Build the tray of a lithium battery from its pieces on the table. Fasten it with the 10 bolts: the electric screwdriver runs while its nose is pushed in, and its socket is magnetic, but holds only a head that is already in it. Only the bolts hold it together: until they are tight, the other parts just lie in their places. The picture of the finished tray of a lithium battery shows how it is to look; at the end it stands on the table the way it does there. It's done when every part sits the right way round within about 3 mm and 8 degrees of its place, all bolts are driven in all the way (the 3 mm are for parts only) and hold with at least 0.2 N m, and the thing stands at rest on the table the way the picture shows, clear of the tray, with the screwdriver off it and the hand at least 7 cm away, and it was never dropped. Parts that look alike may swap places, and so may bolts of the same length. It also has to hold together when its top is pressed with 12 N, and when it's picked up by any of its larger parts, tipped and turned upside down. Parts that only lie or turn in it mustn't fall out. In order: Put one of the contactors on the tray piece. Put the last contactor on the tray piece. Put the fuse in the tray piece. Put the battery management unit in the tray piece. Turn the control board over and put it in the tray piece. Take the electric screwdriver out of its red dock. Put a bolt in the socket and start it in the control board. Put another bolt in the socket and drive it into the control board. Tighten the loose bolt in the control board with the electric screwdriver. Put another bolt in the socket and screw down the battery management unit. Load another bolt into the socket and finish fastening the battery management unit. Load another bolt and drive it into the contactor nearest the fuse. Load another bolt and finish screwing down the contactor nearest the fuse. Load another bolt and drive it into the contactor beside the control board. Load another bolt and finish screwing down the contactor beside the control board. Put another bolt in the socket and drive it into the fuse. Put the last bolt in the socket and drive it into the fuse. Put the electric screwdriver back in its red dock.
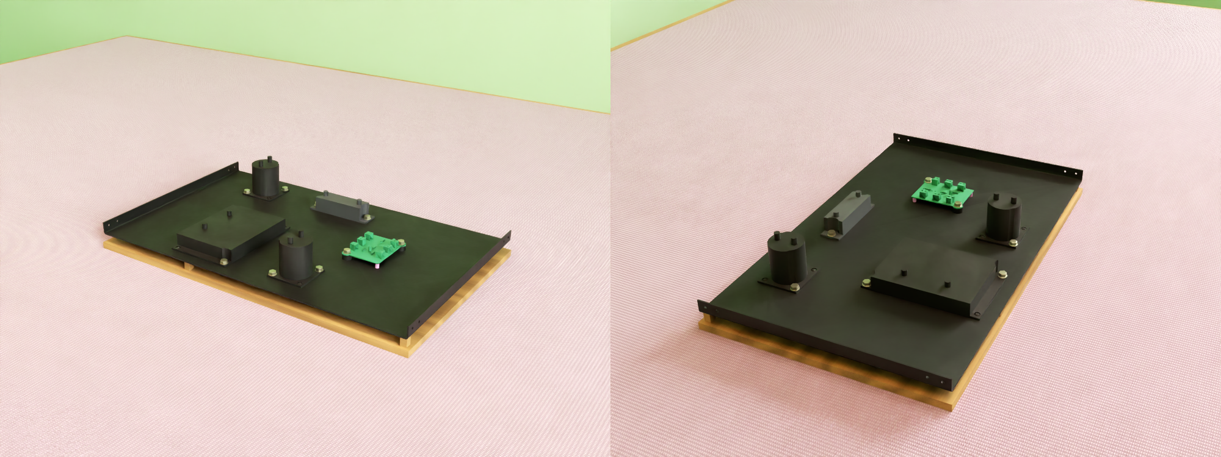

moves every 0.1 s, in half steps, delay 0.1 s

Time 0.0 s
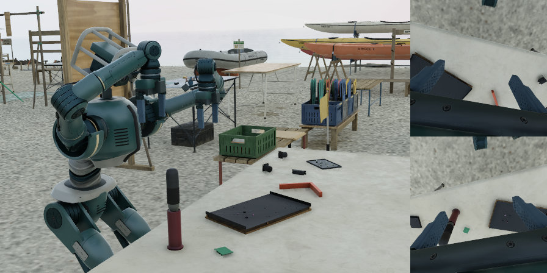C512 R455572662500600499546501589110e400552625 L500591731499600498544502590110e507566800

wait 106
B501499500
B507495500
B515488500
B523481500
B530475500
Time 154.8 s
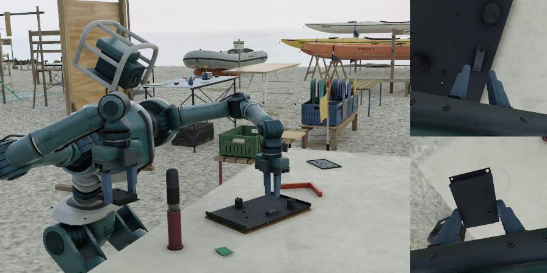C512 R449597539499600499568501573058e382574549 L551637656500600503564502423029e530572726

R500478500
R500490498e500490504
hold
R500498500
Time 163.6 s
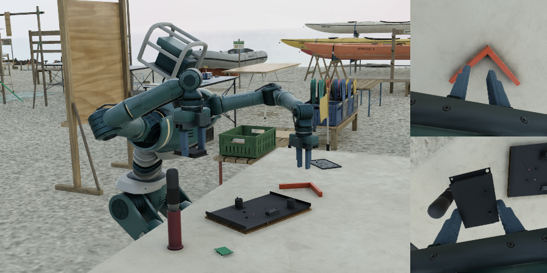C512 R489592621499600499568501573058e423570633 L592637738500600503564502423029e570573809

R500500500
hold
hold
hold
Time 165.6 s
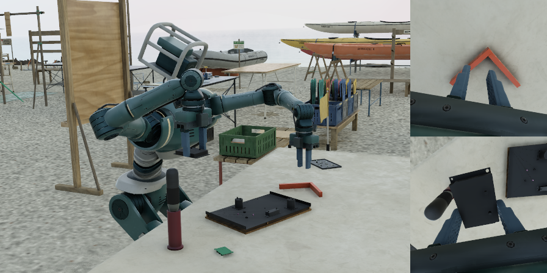C512 R490592623500600499568501573058e424570633 L592637739500600503564502423029e571573810

R529524531
R540532543500502500500
R549540552500504500500
R558548559500504500500
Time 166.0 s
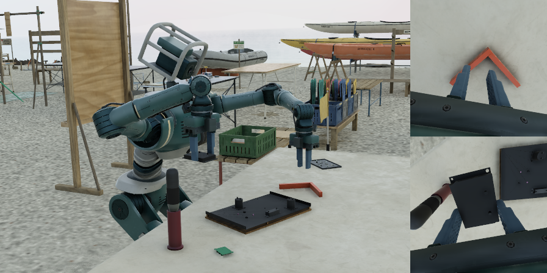C512 R497598630499600498569502572058e426569633 L592637739500600503564502423029e571573810

R562552563502504500500e542474499
R563554567502504498500
R563554567500506498500
R563554567
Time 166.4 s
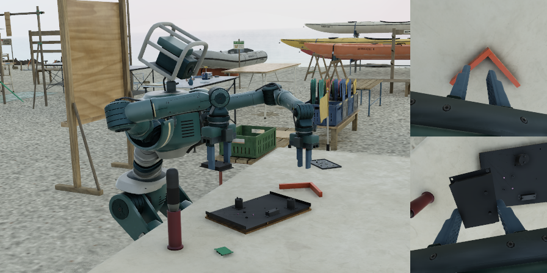C512 R511611645499600499572502569058e438563633 L592637739500600503564502423029e571573810

R565552565500504500500e574476508
R565552565502504500500
R566552563502506498500
R566550563500506498500
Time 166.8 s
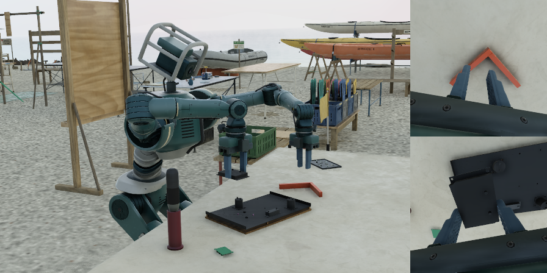C512 R523620657498600499574502568058e450560634 L592637739500600503564502423029e571573810

R565550565e588490524
R565550565500504498500
R562550561
R554550554500504500500
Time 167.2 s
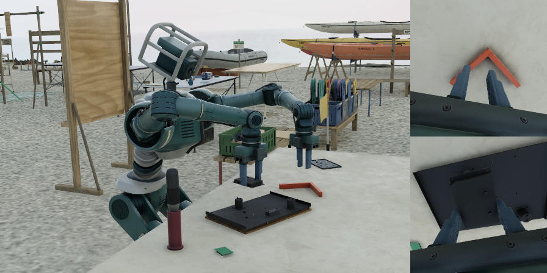C512 R536631670498600499576502565058e469558638 L592637739500600503564502423029e571573810

R545548547500504500500
R536546536
R525544525e538514518
R515538514
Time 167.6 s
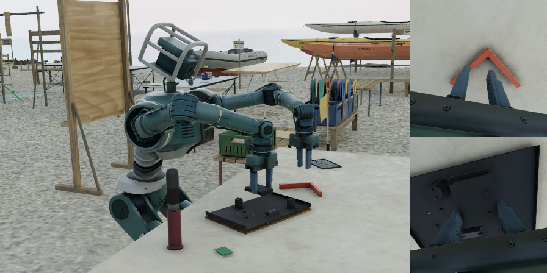C512 R545641679498600498577503563058e483562644 L592637739500600503564502423029e571573810

R507532507
R502526502
R500520502
R500514502
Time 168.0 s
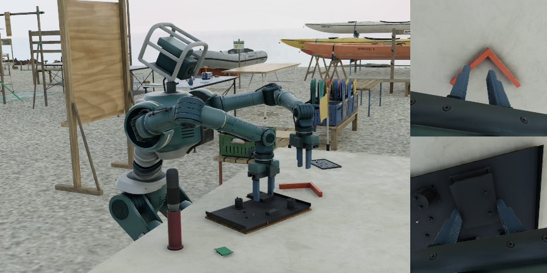C512 R546648681498600499577502563058e487565646 L592637739500600503564502423029e571573810

R500508500500502500500
hold
hold
hold
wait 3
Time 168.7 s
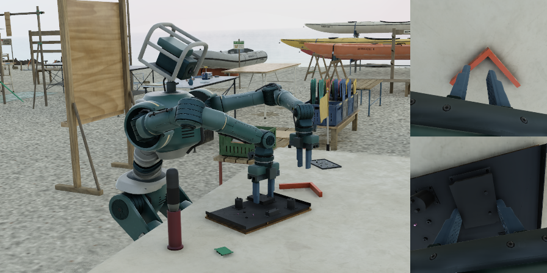C512 R546649681498600499578502563058e487565646 L592637739500600503564502423029e571573810

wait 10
R500504502500498500500
R502510504
R502510504500498498500
R500506500
R500504500
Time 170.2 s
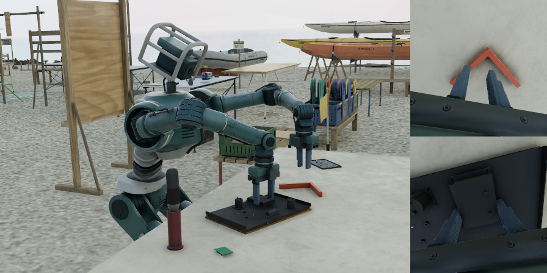C512 R547651681499600498577502564058e488566646 L592637739500600503564502423029e571573810

R500504500
R500504500
R500504500
R500504500
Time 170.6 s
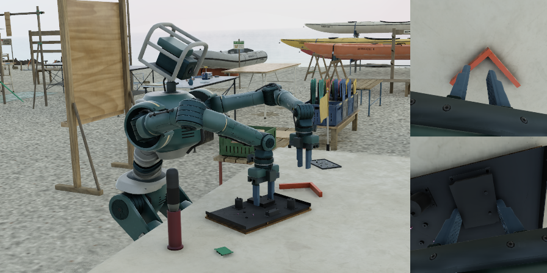C512 R547652681499600499577502564058e488567645 L592637739500600503564502423029e571573810

R500504500
R500504500
R500500500
hold
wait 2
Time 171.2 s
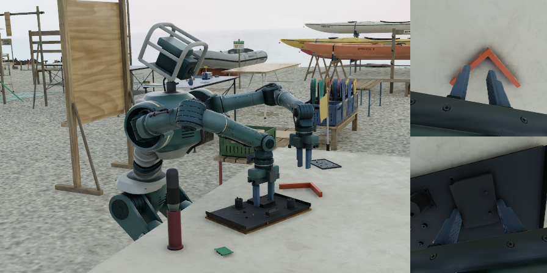C512 R547652681499600499577502564058e488567645 L592637739500600503564502423029e571573810

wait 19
R498500500500500500514
hold
hold
hold
hold
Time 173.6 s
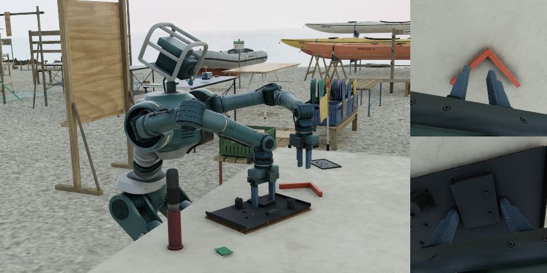C512 R546652681499600499577502564072e488567645 L592637739500600503564502423029e571573810

R500496500
R500490500
R500480500
R500470502
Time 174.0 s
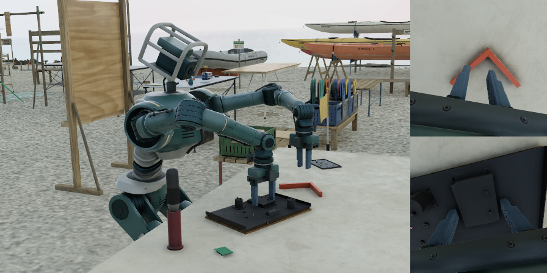C512 R546651681499600499577502564072e487566645 L592637739500600503564502423029e571573810

R500456502
R500440500
R500426498
R500418500
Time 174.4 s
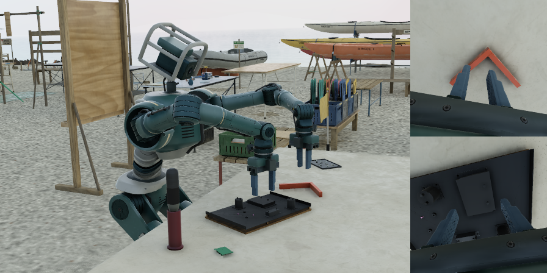C512 R547641681499600499577501563072e485563645 L592637739500600503564502423029e571573810

R500420500e485464506
R500430500
R500450500
R502468500
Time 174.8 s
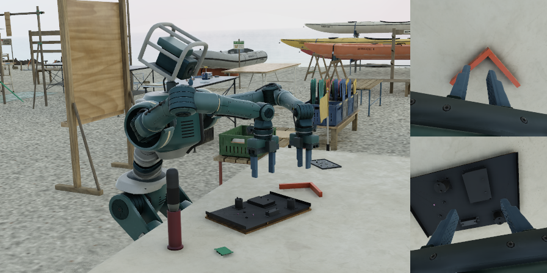C512 R546625681500600499577501564072e482556646 L592637739500600503564502423029e571573810

R502484500
hold
hold
hold
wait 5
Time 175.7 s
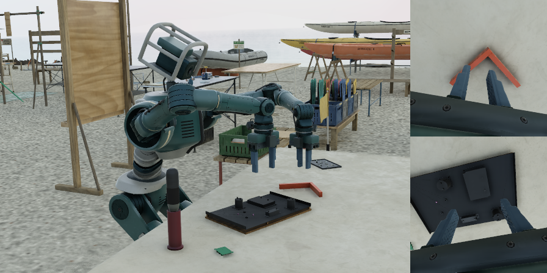C512 R547622681499600499577501564072e481554646 L592637739500600503564502423029e571573810

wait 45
B500497500
B500494500
B500491500
B500489500
B500486500
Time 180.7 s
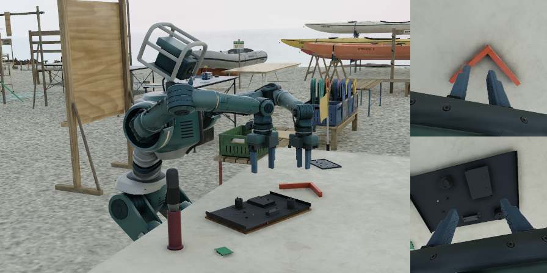C512 R546622679499600499577501564072e480554644 L591637737500600503564502423029e570573808

B500483500
B500480500
B500478500
B500476500
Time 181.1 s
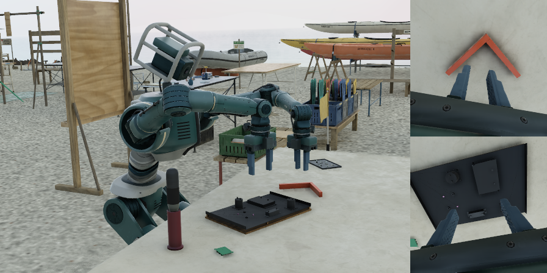C512 R543622673499600499577501564072e477554638 L588637731500600503564502423029e567573802

B500473500
B500471500
B500469500
B500468500
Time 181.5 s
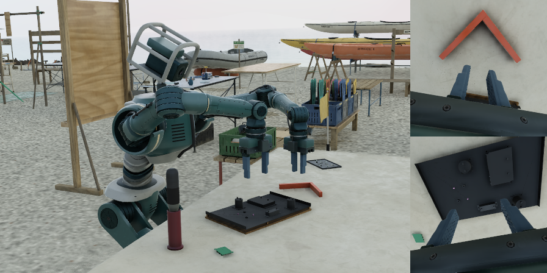C512 R538622663499600499577501564072e473554628 L583637721500600503564502423029e562573792

B500466500
B500464500
B500462500
B500461500
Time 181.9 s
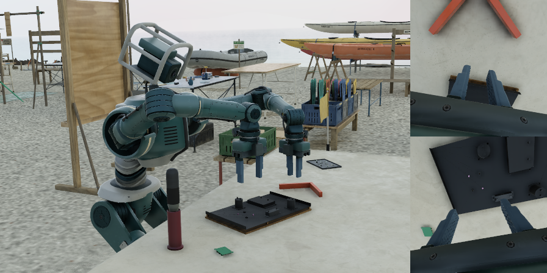C512 R532622651499600499577501564072e466554616 L577637709500600503564502423029e556573779

B500460500
B500460500
B500459499
B500459499
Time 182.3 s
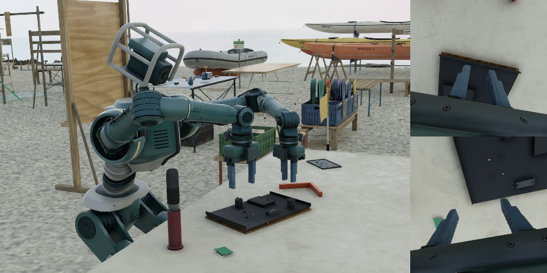C512 R525622636499600499577501564072e459554601 L570637694500600503564502423029e548573764

B500458500
B500459500
B500459500
B500459500
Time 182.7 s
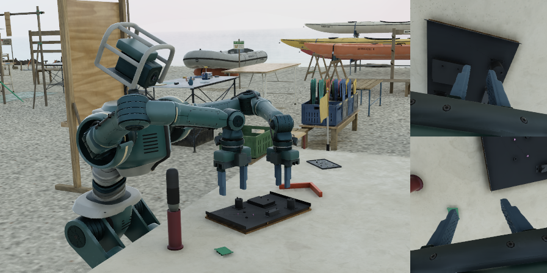C512 R517622620499600499577501563072e451554585 L562637678500600503564502423029e541573749

B500459500
B500460500
B500462500
B500463500
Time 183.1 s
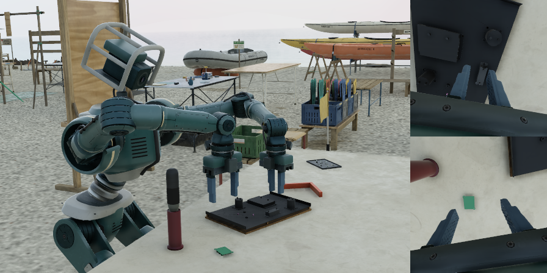C512 R509622605499600499577501563072e444554570 L555637662500600503564502423029e533573733

B500464500
B500465500
B499467500
B499469500
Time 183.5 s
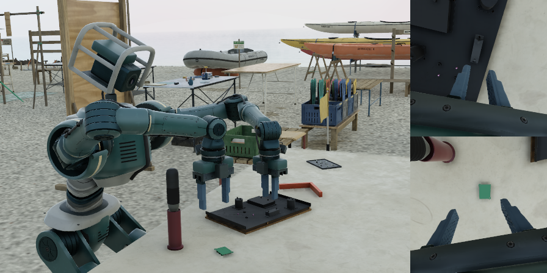C512 R503622591499600499577501563072e437554556 L548637649500600503564502423029e527573720

B500472500
B501474500
R500500500 B500476500
B500478500
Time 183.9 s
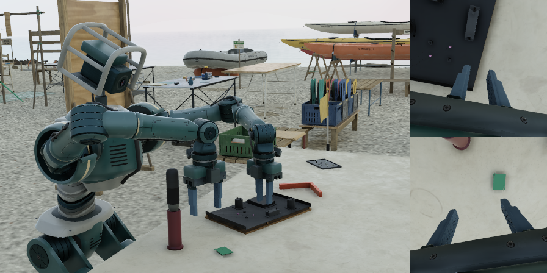C512 R497622580499600499577501563072e432554545 L543637638500600503564502423029e521573709

B500480500
B500483500
B500486500
B500489500
